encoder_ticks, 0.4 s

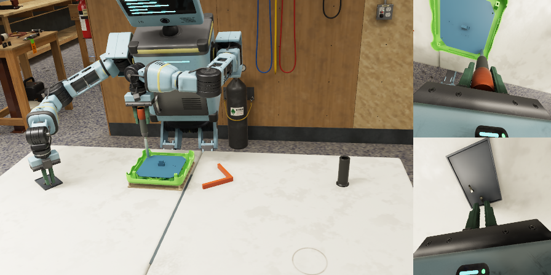R joints 69 58 -56 78 -110 81 149, 506 -470 31, 0 1 -100, -71 70 0, 12. L joints 108 -4 -86 104 87 -95 107, 318 -101 221, 0 0 -100, 0 -100 0, 35. Torso joints 446. Base. Camera 1838 442 868, -89 -16 -42, -15 99 -7
2827,2706,1409,2930,798,2971,3745,12,3281,2003,1071,3229,3042,963,3268,35,446,0,0,2048

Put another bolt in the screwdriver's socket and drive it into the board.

2828,2706,1409,2929,798,2971,3745,12,3274,2002,1063,3227,3033,968,3267,0,446,0,0,2048
